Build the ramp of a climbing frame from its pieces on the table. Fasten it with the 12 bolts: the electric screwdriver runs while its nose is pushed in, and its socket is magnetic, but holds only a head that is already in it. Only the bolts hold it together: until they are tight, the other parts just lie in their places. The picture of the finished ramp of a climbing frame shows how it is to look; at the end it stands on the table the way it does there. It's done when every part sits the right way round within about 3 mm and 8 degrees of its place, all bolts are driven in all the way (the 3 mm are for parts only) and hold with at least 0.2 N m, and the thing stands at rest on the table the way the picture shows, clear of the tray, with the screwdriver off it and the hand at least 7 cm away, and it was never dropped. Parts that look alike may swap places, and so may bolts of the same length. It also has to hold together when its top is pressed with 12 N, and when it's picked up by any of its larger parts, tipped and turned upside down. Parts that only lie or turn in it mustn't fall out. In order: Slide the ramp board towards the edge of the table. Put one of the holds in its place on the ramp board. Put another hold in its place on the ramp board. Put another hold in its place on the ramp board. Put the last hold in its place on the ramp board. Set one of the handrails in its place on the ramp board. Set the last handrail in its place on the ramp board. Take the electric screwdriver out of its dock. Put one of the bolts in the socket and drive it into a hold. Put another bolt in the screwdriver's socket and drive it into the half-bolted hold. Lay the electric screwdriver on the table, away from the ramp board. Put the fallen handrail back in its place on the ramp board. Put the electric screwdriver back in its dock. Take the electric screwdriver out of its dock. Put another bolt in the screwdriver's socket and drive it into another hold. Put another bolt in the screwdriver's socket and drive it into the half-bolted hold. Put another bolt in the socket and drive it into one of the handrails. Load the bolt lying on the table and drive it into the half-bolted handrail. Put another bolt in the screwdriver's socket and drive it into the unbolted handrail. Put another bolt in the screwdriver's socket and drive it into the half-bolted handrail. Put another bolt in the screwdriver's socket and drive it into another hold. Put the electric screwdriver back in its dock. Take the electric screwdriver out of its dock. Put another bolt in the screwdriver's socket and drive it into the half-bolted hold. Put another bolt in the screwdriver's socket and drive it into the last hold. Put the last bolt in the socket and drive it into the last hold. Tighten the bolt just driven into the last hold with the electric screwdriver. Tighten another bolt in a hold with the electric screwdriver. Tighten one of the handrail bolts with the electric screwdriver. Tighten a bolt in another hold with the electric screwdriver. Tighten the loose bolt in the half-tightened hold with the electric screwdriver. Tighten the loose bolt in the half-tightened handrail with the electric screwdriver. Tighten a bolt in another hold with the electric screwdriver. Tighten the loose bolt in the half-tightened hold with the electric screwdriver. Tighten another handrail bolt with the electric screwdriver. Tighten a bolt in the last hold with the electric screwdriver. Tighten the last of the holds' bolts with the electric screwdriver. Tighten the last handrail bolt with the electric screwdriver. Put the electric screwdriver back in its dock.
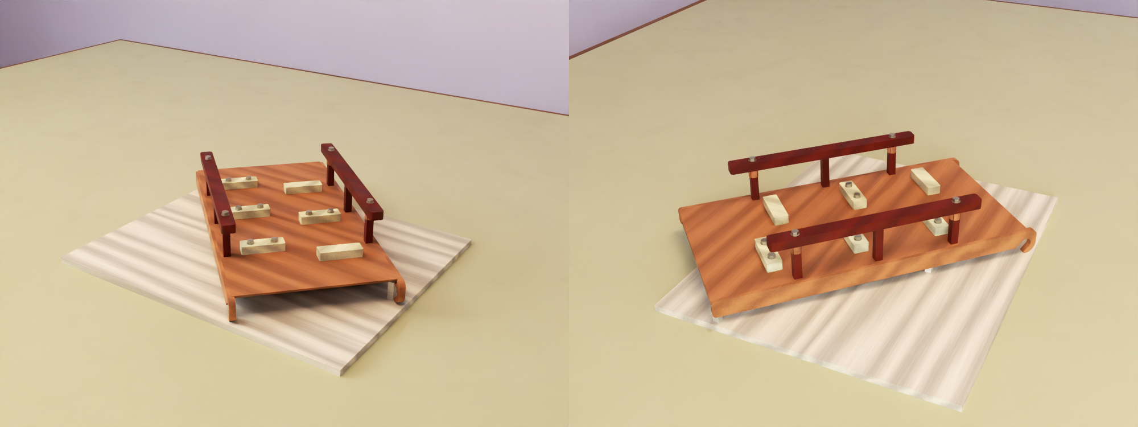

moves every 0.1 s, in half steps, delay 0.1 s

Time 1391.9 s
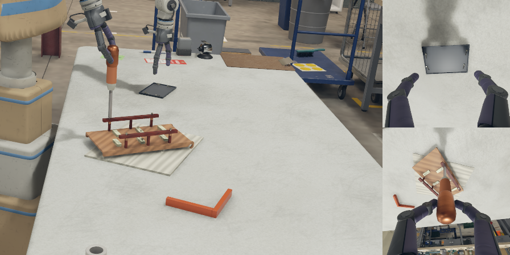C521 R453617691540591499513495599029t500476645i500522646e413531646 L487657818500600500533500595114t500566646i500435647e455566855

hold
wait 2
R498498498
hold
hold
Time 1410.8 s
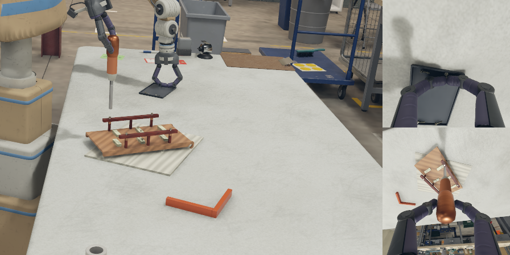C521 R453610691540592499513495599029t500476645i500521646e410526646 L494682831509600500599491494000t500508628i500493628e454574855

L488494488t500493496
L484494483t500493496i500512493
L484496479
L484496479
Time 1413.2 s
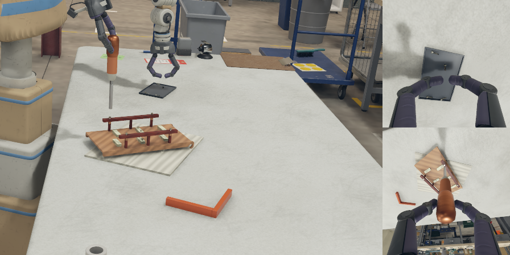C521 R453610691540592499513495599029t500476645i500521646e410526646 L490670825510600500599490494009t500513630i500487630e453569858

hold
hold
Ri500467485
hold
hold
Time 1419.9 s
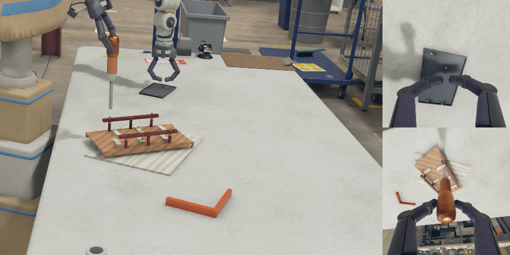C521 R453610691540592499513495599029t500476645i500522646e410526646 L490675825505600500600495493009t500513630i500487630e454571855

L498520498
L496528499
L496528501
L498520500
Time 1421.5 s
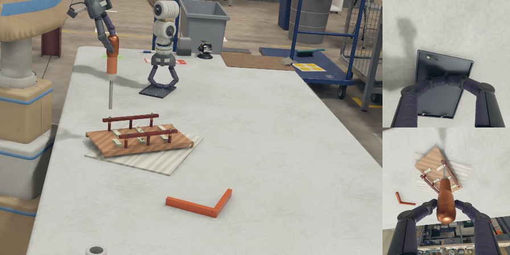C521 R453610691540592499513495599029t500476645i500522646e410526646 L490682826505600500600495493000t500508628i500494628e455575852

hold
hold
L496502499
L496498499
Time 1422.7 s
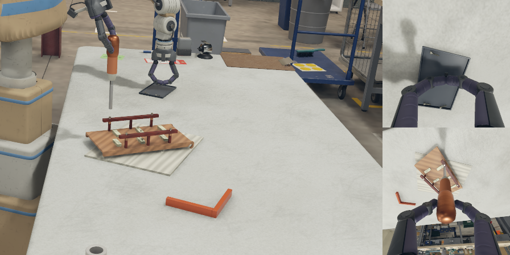C521 R453610691540592499513495599029t500476645i500522646e410526646 L489677825504600500600496498000t500507629i500494629e455573854

L493472451499424506500
L492484445499412504500
L491488443500404502500
R496496501502500500500 L491492441500402502500
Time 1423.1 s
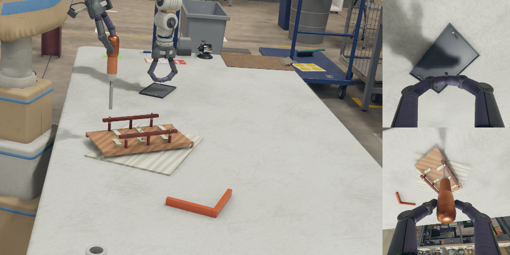C521 R453610691540592499513495599029t500476645i500522646e410526646 L488672815501600500586499551000t500507629i500494629e457572850

R501496508508496499500 L491492443500404502500
R507494515513494495500 L489492441500402502500e515514461
R513496526519492492500 L489492441500402502500
R517496534525488491500 L489492441499402506500
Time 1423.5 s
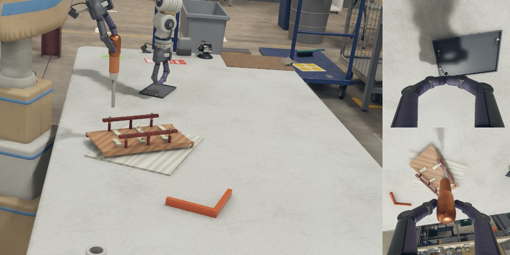C521 R454610693541591504510491599029t500476645i500522646e409528643 L487672805500600500542500591000t500507629i500494629e460576842

R522498539528488489500 L491492443497400515500e511512449
R522504539530488488500 L492496445494396523500e514500444
R522506543530488486500 L493496444490392532500t500494496
R523510545532486486500 L494496446484392536500i500512491e503514473
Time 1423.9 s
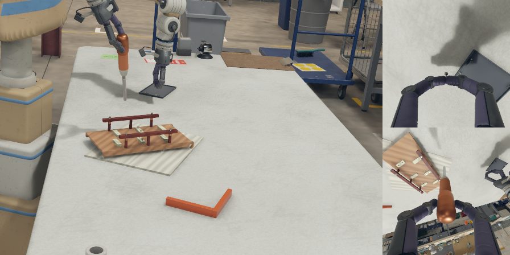C521 R459610701546585524501472596029t500476645i500522646e408535637 L485671793491600496472501596000t500507629i500494629e462578833

R523510545532488484500 L492496449476392537500
R521512545530488484500 L493494451472396534500
R521514549531490482500 L490494449465404531500
R521518549531490482500 L490494449462420527500
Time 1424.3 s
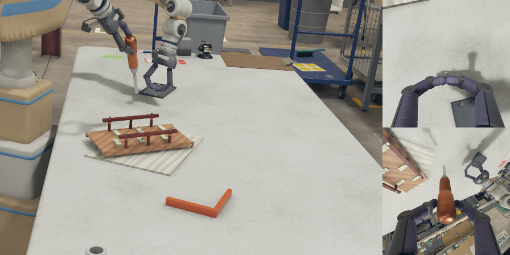C521 R465613711551573545490453588029t500476645i500522646e407549631 L483670781479593470413496549000t500507629i500494629e461583833

R521522547527492483500 L490496449462442526500
R523526545525494483500e503572506 L490496449461464522500
R518530541518494488500 L491496453463480517500
R513532538513496491500 L492498459468488514500
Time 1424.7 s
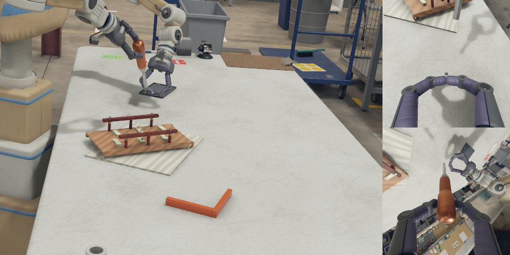C521 R471619722556556561478439576029t500476645i500522646e407564630 L482670768482575437402484509000t500507629i500494629e454593841

R506528533 L493498473477494508500t500494497
R501522524 L493498487489498504500
R497514515
R498504509 Li500512491
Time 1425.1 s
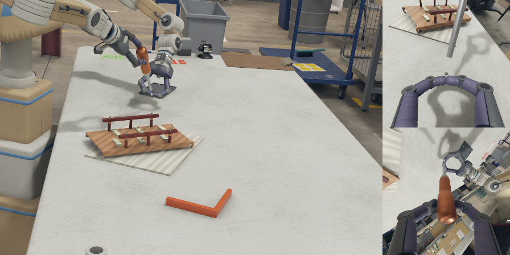C521 R473624727556552564475437574029t500476645i500522646e410572633 L481670763480565427403479508000t500507629i500494629e452597839

R498498502502500500500
hold
R496496499
hold
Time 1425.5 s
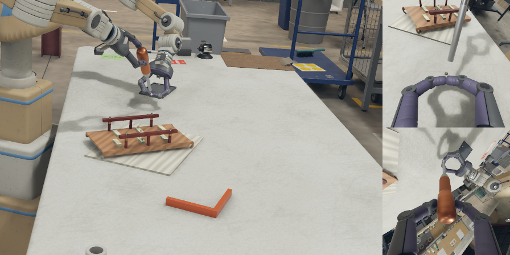C521 R473625729557552564475437573029t500476645i500522646e410573634 L481670763480565427403479508000t500507629i500494629e452597839

hold
hold
Ri500466484
hold
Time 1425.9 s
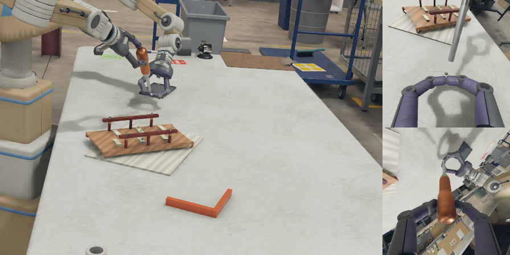C521 R473625729556552564475436573029t500476645i500522646e410574634 L481670763480565427403479508000t500507629i500494629e452597839

hold
hold
hold
hold
hold
Li500513490
hold
hold
hold
hold
hold
hold
hold
hold
Lt500495498
hold
hold
hold
hold
hold
hold
hold
hold
hold
hold
Li500513489
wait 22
Lt500496499
hold
Li500514488
hold
hold
hold
Ri500466483
hold
hold
hold
hold
hold
hold
hold
hold
hold
L496494499
L495490495
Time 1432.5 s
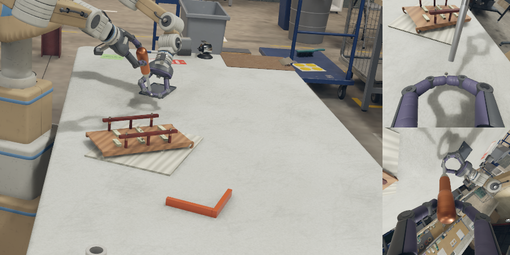C521 R473625729556552564475436573029t500476645i500522646e410574634 L481670763480565427403479508000t500507629i500494629e452597839

L494486491
L493482487
L493480485
L493482487
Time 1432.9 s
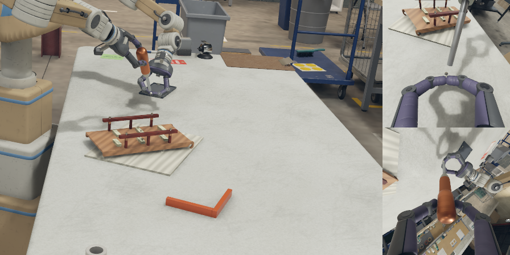C521 R473625729556552564475436573029t500476645i500522646e410574634 L480668761480565427403479508000t500507629i500494629e452597840

L494484489
L495486493
L495490497
L496492499
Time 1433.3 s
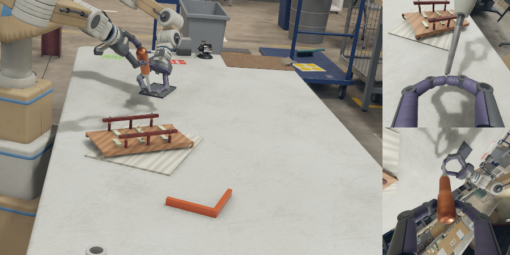C521 R473625729557552564475436573029t500476645i500522646e410574634 L480665759480565427403479508000t500507629i500494629e452597840

hold
hold
R498498500 Li500514487
hold
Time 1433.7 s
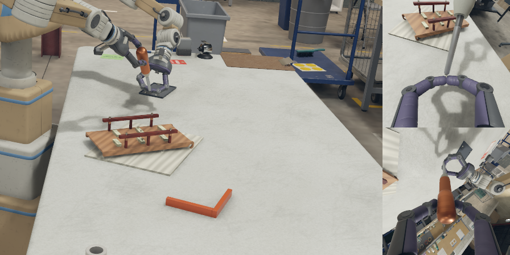C521 R473625728557552564475436573029t500476645i500522646e410573634 L479665759480565427403479508000t500507629i500494629e452597840

hold
L498498498t500492495i500510495
hold
hold
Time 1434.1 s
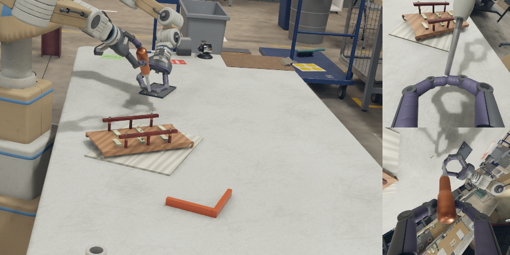C521 R473625729556552564475436573029t500476645i500522646e410574634 L479664759480565426403479508000t500507629i500495628e452597840

Lt500493496i500511493
hold
L496498501500500498500i500511493
L498496500500500500500t500493496
hold
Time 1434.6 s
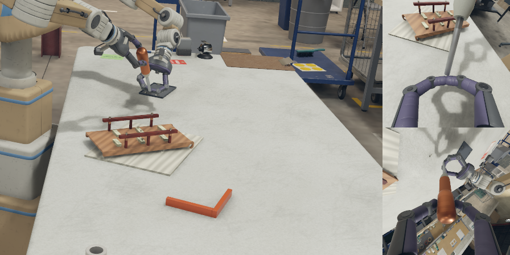C521 R473625729556552564475436573029t500476645i500522646e410574634 L479665759480565427403479508000t500505629i500495629e452597840

L498496498
Li500512493
hold
Lt500493495
Lt500492495
hold
L496498501
L498500502i500512492
L499504506
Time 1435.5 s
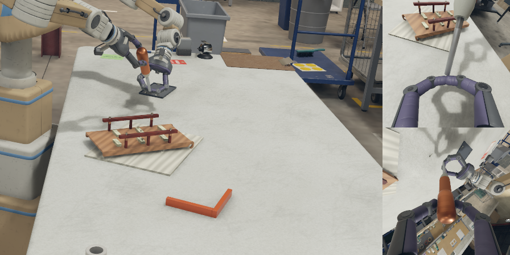C521 R473625729556552564475436573029t500476645i500522646e410574634 L480665759480565427403479508000t500505629i500496630e452597840

L500506508
L498506509
L499504506
L499502504
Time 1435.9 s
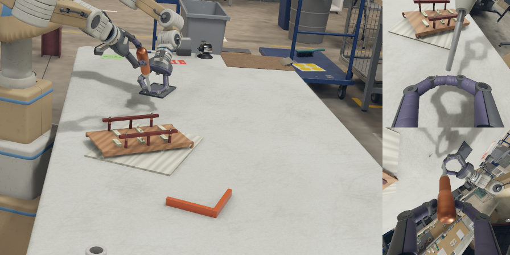C521 R473625729556552564475436573029t500476645i500522646e410574634 L480666760480565426403479508000t500505629i500496630e452597840

hold
hold
hold
hold
hold
hold
hold
hold
hold
hold
hold
hold
hold
hold
hold
hold
hold
hold
hold
hold
hold
Rt500523491
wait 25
L496498501
L496502503
L497504505
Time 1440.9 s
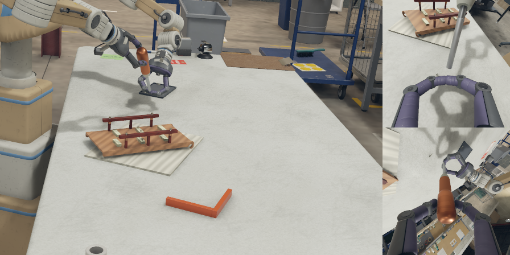C521 R473625729556552564475436573029t500476645i500522646e410574634 L480667761480565427403479508000t500505629i500496630e452597840

L499506506
R496496501502506502500 L497506507
R496494501502510502500
R496494501505514503500 L494502503
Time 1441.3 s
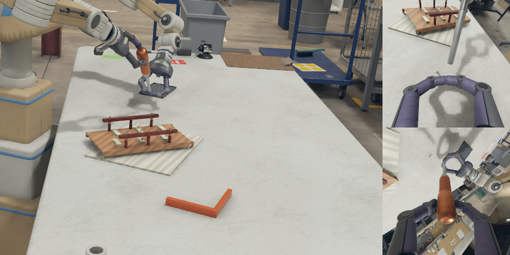C521 R473625729557552564477436573029t500476645i500522646e410574634 L480669762480565426403479508000t500505629i500496630e452597839

R496494499505512503500 L496500503
R496496499502508502500 L496500503
L496498501500500498500
hold
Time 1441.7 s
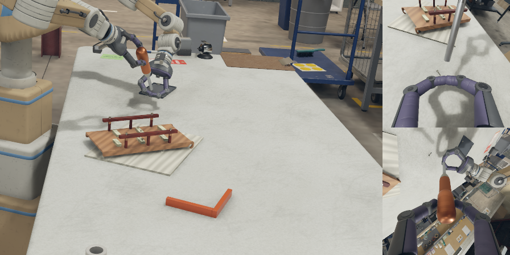C521 R473625729561552560484434574029t500476645i500522646e410575635 L480669763480565426403479508000t500505629i500496630e452597840

hold
hold
hold
hold
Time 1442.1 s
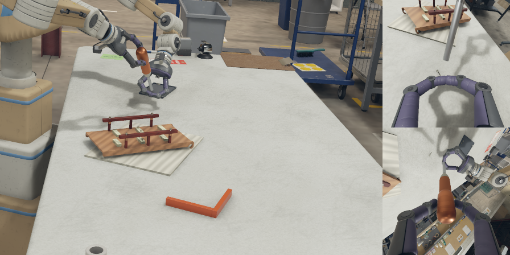C521 R473625729561552560484434574029t500476645i500522646e411575635 L480670763480565426402480508000t500505629i500496630e452598840

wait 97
Ri500466482
hold
hold
Ri500466483
hold
R498492498 Lt500497497i500506495
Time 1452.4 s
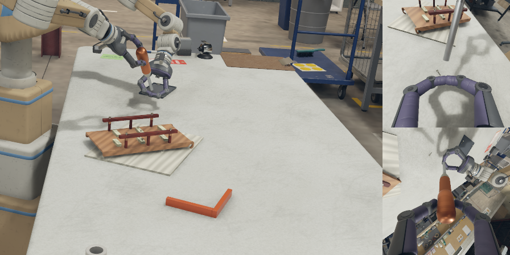C521 R473625729561552560484434574029t500476645i500521646e411575635 L480670763480565426402480508000t500505629i500496630e452598840

R497486493 Lt500504499i500497499
R494470479500500500500 Lt500508501i500492501
R491458463496498501500
R490450447490496500500
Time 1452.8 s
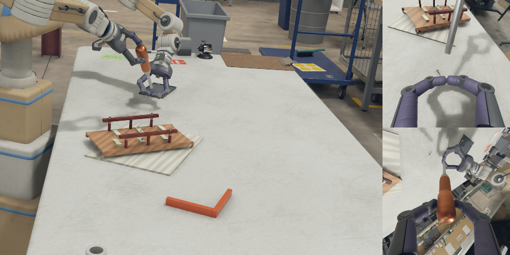C521 R472622726561552559484435574029t500476645i500521646e410573633 L480670763480565426402480508002t500510629i500491629e452598840

R488450439484494499500
R492454434478494500500 Lt500501500
R495458432474494503500e481426483
R495462432472492503500 L498496500504500499500
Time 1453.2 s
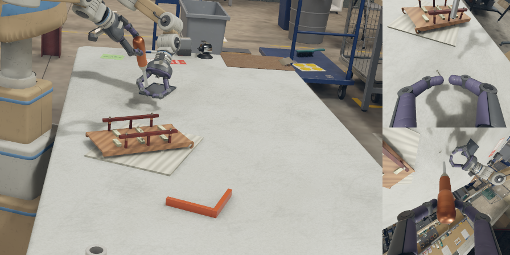C521 R470613713559560555481445581029t500476645i500521646e405562627 L480670763480565426402480508008t500513630i500488630e452598840

R495466432472490503500 L498498498510498500500
R497466431472490503500 L499498492520496500500
R497468431471490506500 L499502486532492498500
R495470432471490506500 L501502484544488498500
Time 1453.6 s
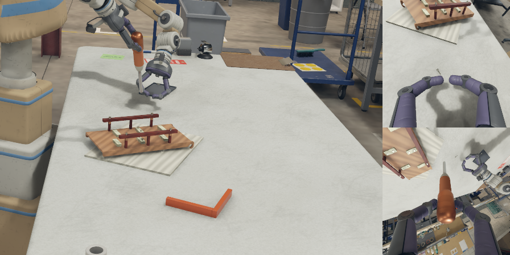C521 R470608701554569547477458588029t500476645i500521646e400549624 L480670762481570431402479505009t500513630i500488630e452597840

R496472436471490508500 L501504484552486496500
R499476439473490507500 L501506482554486494500
R501476439471490508500 L500508480555484492500
R499480439471490508500e503458518 L501508482555484492500
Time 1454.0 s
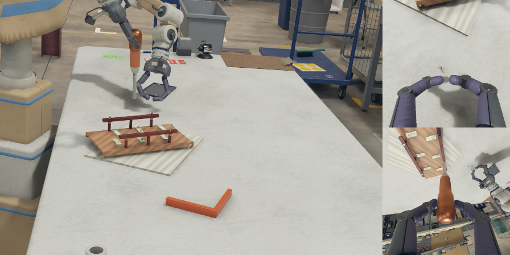C521 R469603686547581534471477593029t500476645i500521646e397541624 L481672759490591460402484488009t500513630i500488630e457594830

R495480444473490509500 L501508482553484490500
R495482452477492508500 L501506484547486491500
R495488464481494506500 L500504488537488491500
R498490480486498503500 L499500494525492493500
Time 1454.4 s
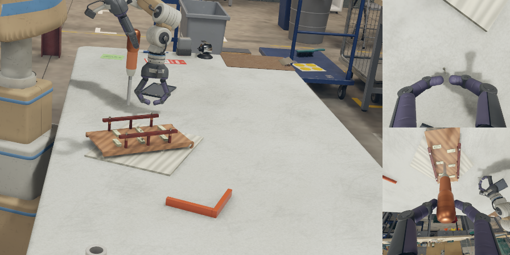C521 R469600674540589523466492594029t500476645i500521646e397534627 L482675756498600492404496474009t500513630i500488630e459590808

R499494492
R498494500498500500500 L496498503504500499500
hold
hold
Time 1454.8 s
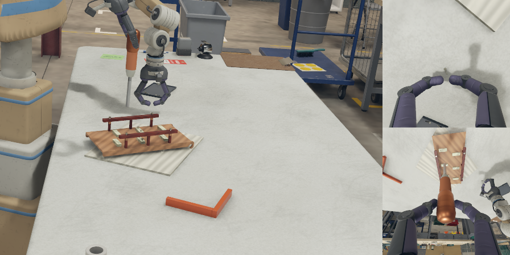C521 R469600672539590519465495594029t500476645i500521646e397532628 L482675756501600500404501471009t500513630i500488630e458588799

R498496502
hold
hold
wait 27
L498502502
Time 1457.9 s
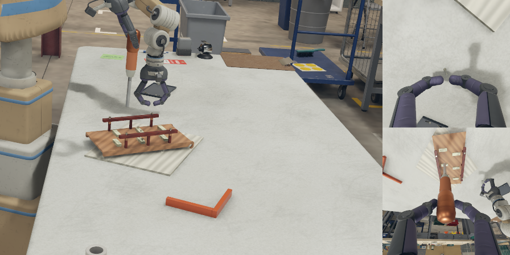C521 R469600672539590519465495594029t500476645i500521646e397532628 L482675755501600501404501472009t500513630i500488630e458588799

L499510504
L497520505500502500500
L497528505500504500500
L499528506500506498500
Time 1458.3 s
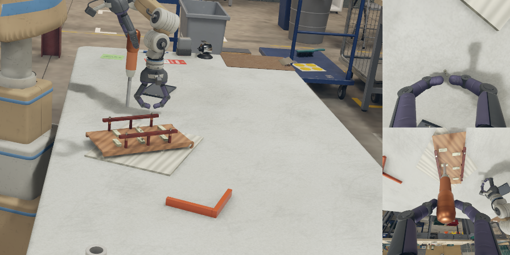C521 R469600672539590519465495594029t500476645i500521646e397532628 L482678756500600501404500472009t500513630i500488630e458589798

L499522506
L499514504
L496508503t500499500i500501500
Lt500498500i500503499
